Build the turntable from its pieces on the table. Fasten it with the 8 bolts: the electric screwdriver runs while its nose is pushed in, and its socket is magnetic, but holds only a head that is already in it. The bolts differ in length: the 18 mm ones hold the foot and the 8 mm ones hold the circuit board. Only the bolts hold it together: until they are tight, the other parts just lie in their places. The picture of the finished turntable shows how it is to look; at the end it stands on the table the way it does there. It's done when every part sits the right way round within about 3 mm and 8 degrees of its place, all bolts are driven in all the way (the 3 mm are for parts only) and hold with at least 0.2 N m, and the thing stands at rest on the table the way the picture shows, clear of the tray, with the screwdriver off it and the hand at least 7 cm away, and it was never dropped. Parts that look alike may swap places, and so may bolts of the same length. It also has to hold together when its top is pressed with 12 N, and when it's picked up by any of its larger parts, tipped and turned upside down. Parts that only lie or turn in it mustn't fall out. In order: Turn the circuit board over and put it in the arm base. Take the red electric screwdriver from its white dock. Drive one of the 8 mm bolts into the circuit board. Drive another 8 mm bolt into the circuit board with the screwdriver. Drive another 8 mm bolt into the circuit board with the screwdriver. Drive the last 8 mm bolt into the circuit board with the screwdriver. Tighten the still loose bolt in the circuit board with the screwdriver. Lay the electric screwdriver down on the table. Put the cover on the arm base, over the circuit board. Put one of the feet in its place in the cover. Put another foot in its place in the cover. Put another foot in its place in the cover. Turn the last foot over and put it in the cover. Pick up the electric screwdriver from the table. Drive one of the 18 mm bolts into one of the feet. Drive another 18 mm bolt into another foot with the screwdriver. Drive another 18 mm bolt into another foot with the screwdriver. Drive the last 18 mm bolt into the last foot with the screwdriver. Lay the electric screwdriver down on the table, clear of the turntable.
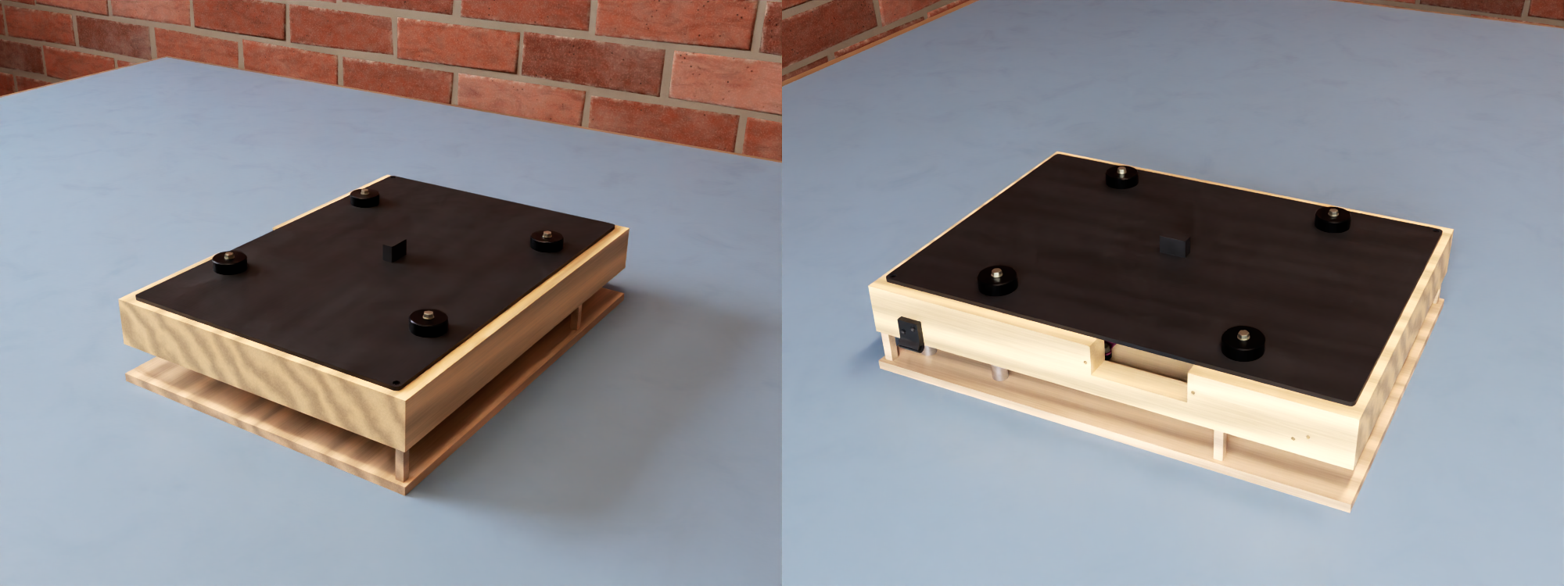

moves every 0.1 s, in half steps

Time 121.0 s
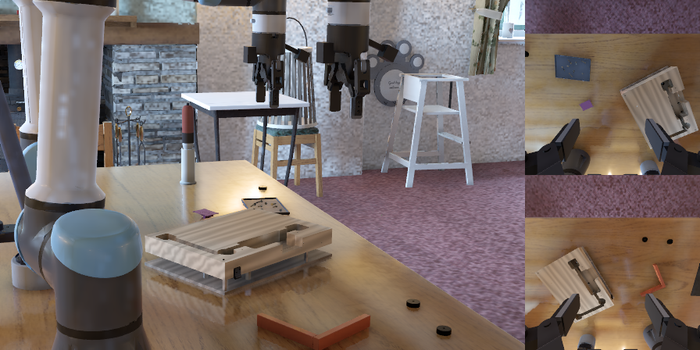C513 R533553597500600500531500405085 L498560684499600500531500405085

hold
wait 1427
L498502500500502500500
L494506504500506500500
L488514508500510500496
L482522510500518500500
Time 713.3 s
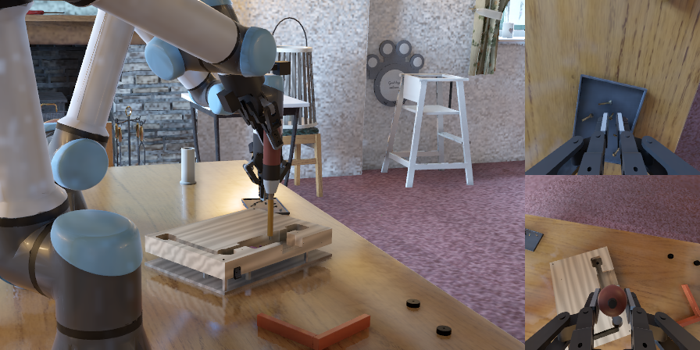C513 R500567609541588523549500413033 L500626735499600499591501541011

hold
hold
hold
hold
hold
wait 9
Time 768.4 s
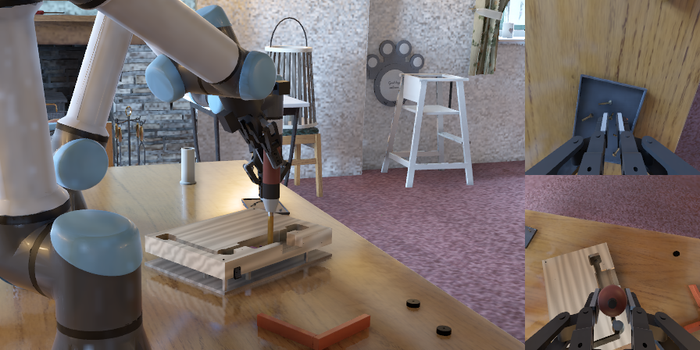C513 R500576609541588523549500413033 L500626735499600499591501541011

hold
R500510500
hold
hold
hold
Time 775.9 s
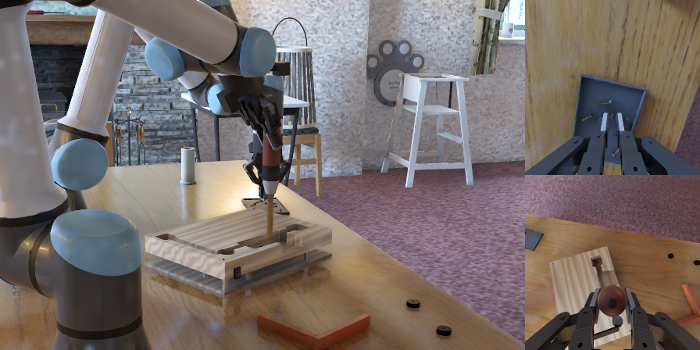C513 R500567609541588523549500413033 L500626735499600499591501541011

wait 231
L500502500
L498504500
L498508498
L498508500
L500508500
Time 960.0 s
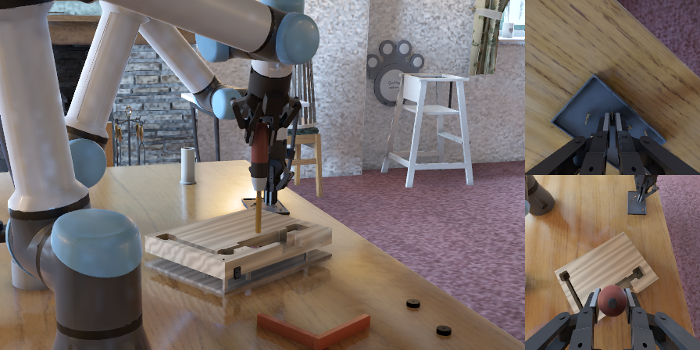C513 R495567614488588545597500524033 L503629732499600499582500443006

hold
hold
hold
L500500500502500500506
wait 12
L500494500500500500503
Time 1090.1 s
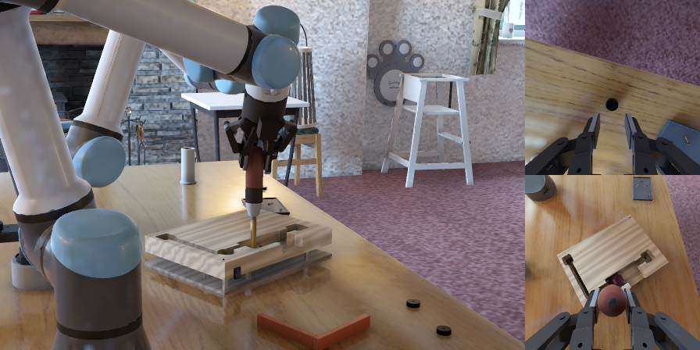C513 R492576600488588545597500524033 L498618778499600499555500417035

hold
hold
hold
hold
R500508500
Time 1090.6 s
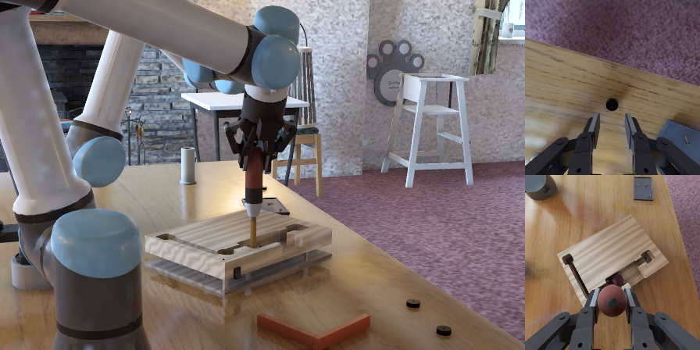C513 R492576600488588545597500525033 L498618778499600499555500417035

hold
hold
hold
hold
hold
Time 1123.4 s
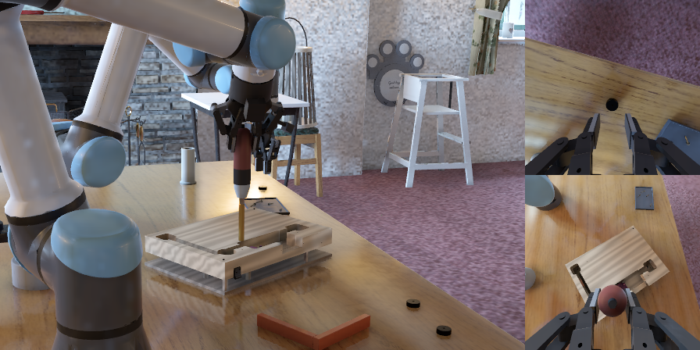C513 R486569606488588545597500524033 L498618778499600499555500417035

R500520498
R498518498
R498516500
R500512500
R500508500
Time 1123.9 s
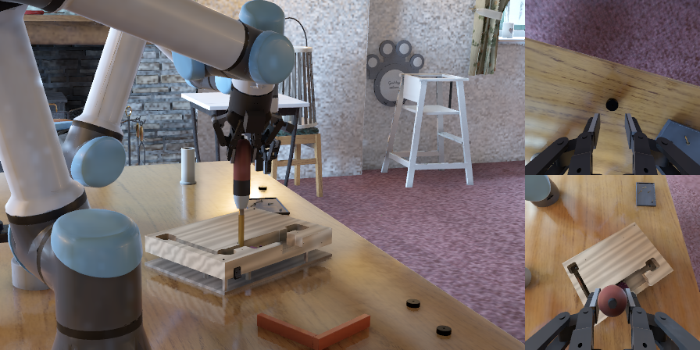C513 R486574605489588545597500524033 L498618778499600499555500417035

hold
hold
hold
hold
hold
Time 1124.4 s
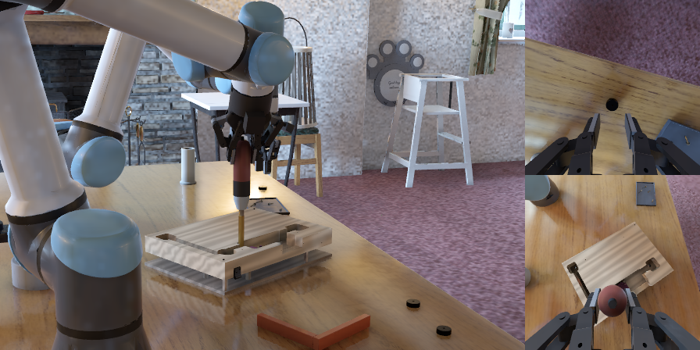C513 R486574605489588545597500524033 L498618778499600499555500417035

hold
hold
hold
hold
hold
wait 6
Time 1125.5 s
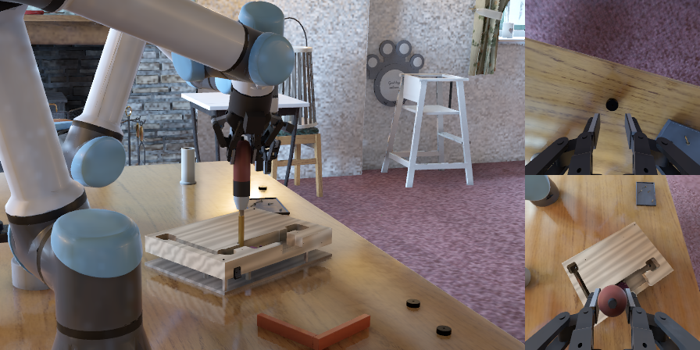C513 R486574605489588545597500524033 L498618778499600499555500417035

hold
hold
hold
hold
hold
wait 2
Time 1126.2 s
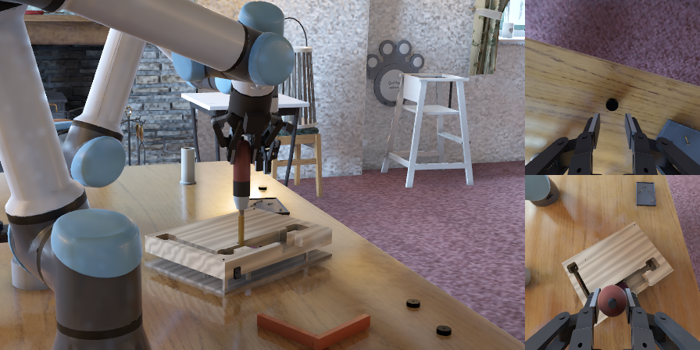C513 R486574605489588545597500524033 L498618778499600499555500417035

hold
hold
hold
hold
hold
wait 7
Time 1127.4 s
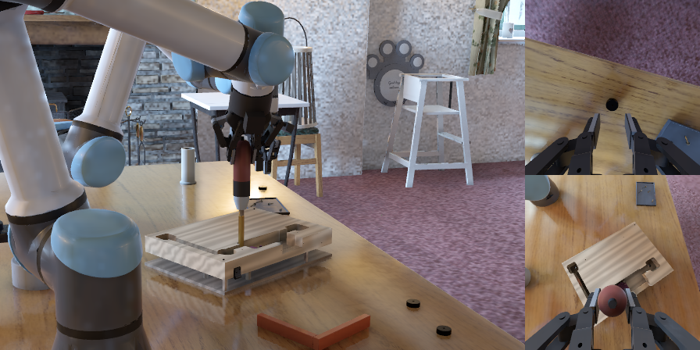C513 R486574605489588545597500524033 L498618778499600499555500417035

hold
hold
hold
hold
hold
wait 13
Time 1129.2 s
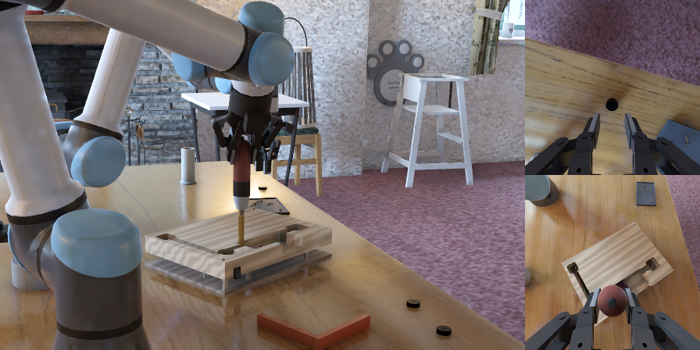C513 R486574605489588545597500524033 L498618778499600499555500417035

hold
R500502500
R500506500
R500510498
hold
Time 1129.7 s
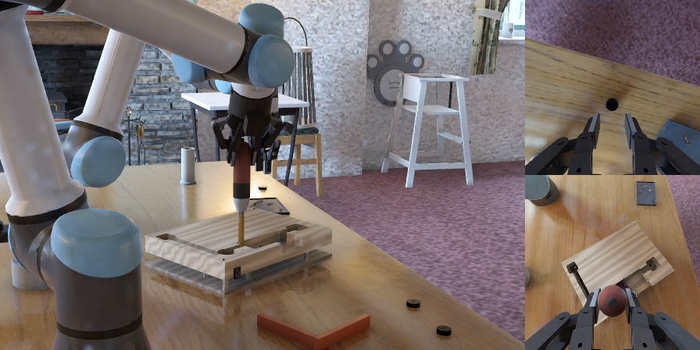C513 R486575605489588546597500524033 L498618778499600499555500417035

R500504500
hold
R500506500
R500508500
hold
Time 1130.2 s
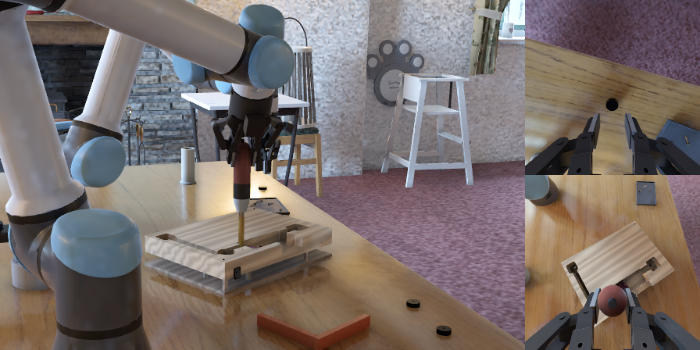C513 R486576605489588546597500524033 L498618778499600499555500417035

hold
R500508500
hold
hold
hold
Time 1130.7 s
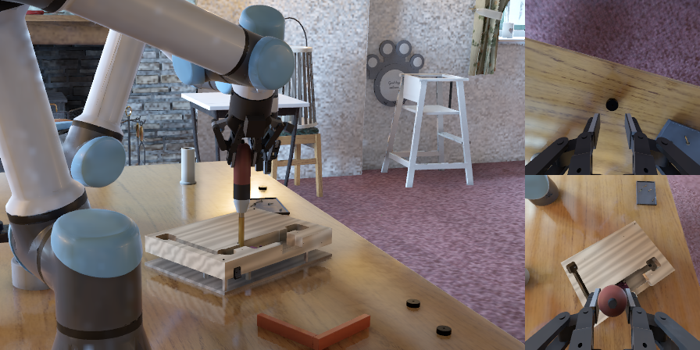C513 R486576605488588546597500524033 L498618778499600499555500417035

hold
R500508500
hold
hold
hold
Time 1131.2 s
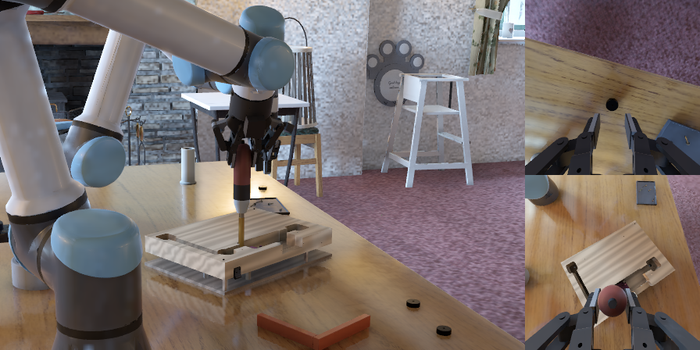C513 R486576605488588546597500524033 L498618778499600499555500417035

R500508500
hold
hold
hold
hold
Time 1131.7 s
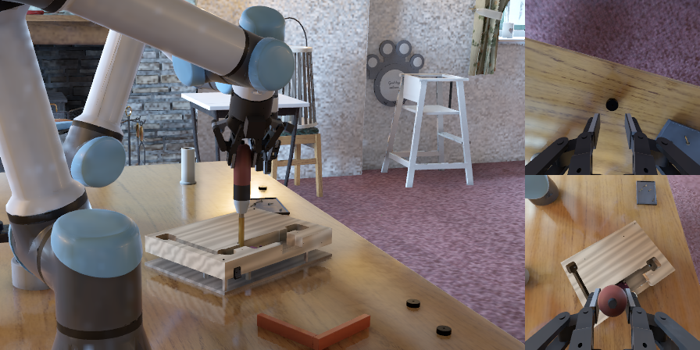C513 R486576605488588546597500524033 L498618778499600499555500417035

hold
hold
hold
hold
hold
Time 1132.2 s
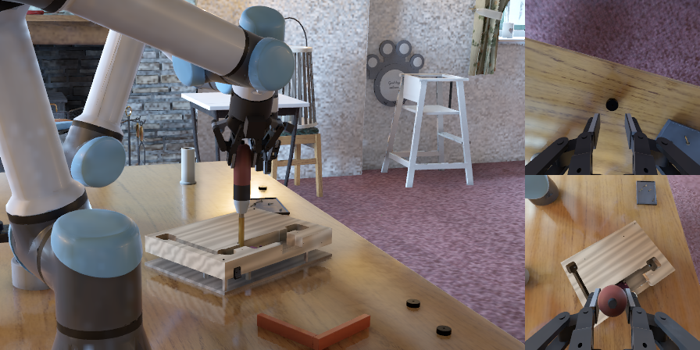C513 R486576605488588546597500524033 L498618778499600499555500417035

hold
hold
hold
hold
hold
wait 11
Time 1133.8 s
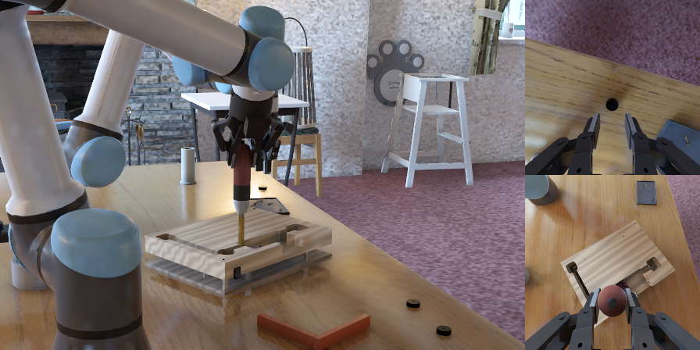C513 R486576605488588546597500524033 L498618778499600499555500417035

hold
hold
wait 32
R500506500
R500498500
R500492500
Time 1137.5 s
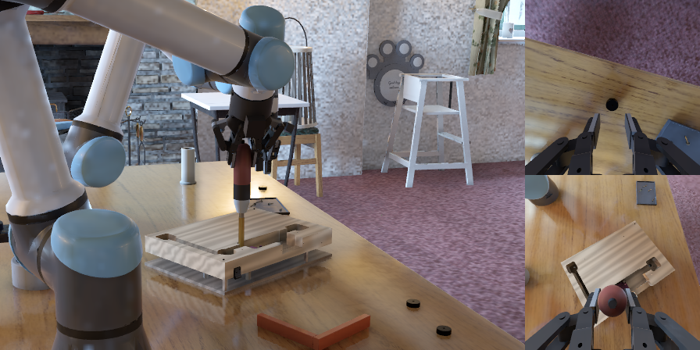C513 R486576605488588546597500524033 L498618778499600499555500417035

R498488500
R498478500
R500466500
R500464500
R500470500
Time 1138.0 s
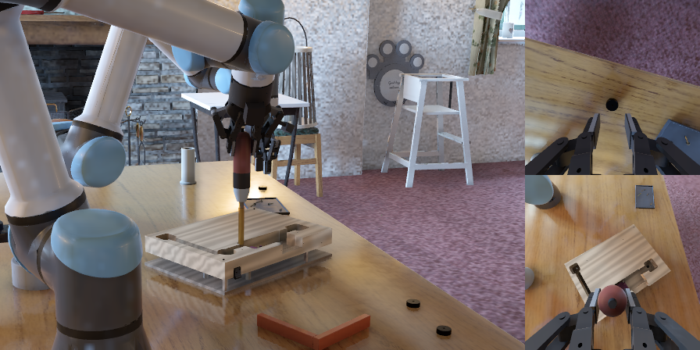C513 R486569605489588545597500524033 L498618778499600499555500417035

R500478500
hold
hold
R500498500
hold
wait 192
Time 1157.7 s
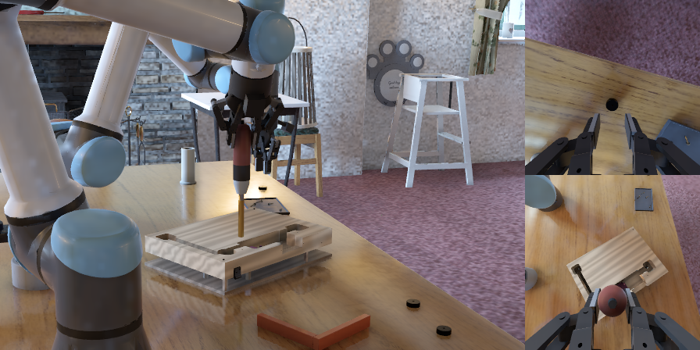C513 R486567605489588545597500524033 L498618778499600499555500417035

R502494500
R504482498498502502500
R510474496496504506500
R522472492492506512500
R534476487486510518500
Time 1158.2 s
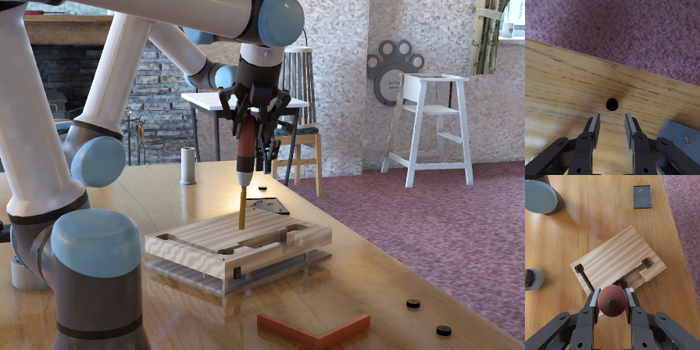C513 R489562604486589543598505521033 L498618778499600499555500417035

R544478483482514524500
R550482483480516526500
R548488485478516526500
R544498487476516524500
R540510487476516522500
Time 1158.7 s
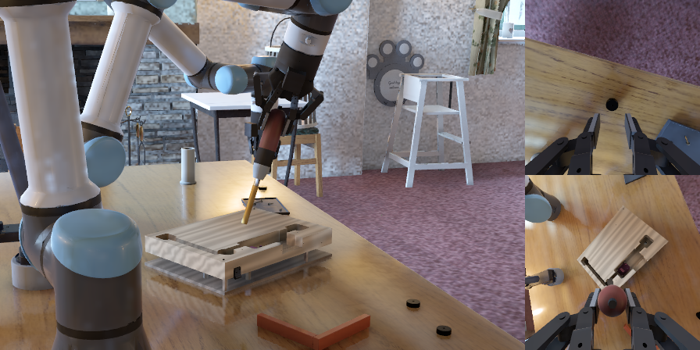C513 R502559600469592526595531501033 L498618778499600499555500417035

R536520489476516522500
R532526489474516522500
R528532489472514521500
R526536490472514519500
R524540490472516517500
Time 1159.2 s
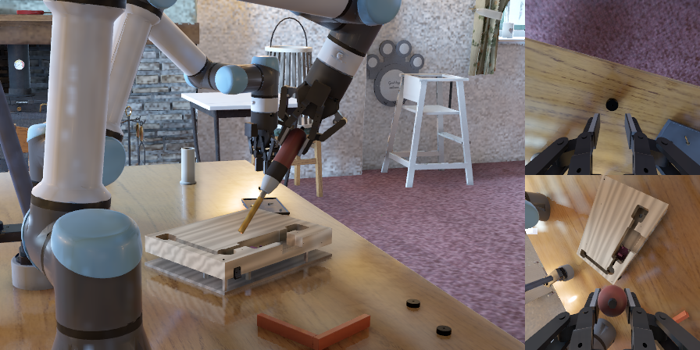C513 R509567597456589510587545480033 L498618778499600499555500417035

R522542490472516517500
R522544490470514515500
R522546492470514515500
R520550492470514515500
R520550492468514513500
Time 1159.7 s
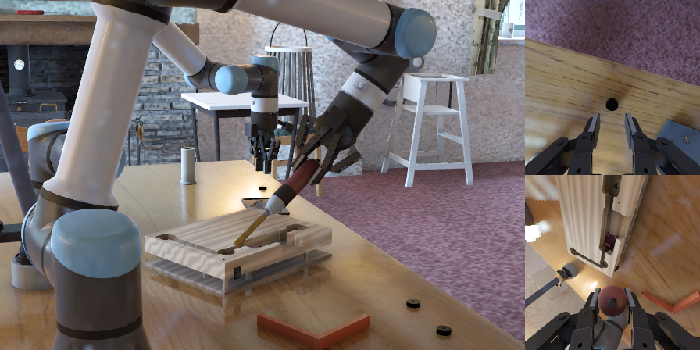C513 R516580595443582493575548455033 L498618778499600499555500417035

R520550492466512511500
R518552492466512511500
R516554492466512511500
R518554492466510509500
R518554494466510507500
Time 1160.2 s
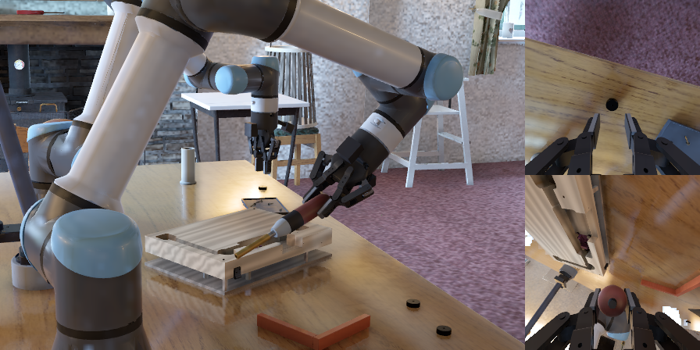C513 R521596592433570473564534431033 L498618778499600499555500417035

R518552494466510507500
R518552492464508507500
R518554492464506505500
R518556492464506505500
R516556494466506505500
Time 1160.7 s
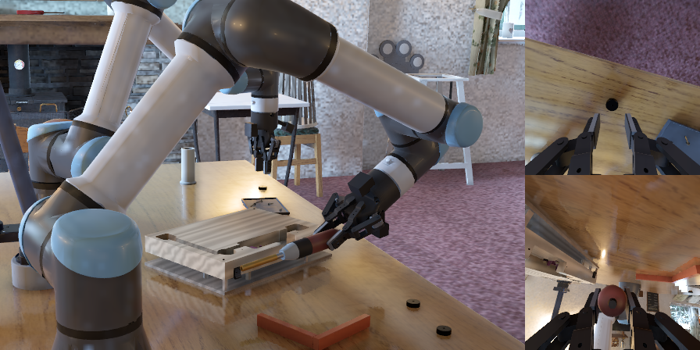C513 R526611590428555458556511418033 L498618778499600499555500417035

R514558494470504503500
R510558496478502502500
R506550498488502502500
R502538500
R502524500498500500500
